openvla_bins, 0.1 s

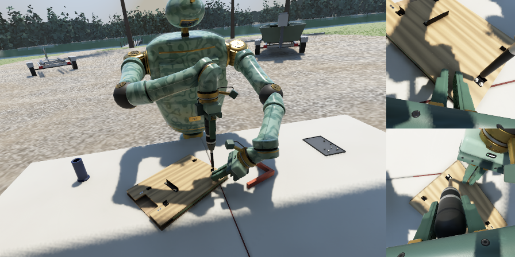R 61 15 738, 9 90 43, 27 39 -88, 35. L 80 170 755, -71 53 47, 24 -44 86, 10. Base. Camera 534, -9 -90 -44

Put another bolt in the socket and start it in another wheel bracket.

128 128 128 128 128 128 1 138 123 125 128 126 125 23 128 128 128
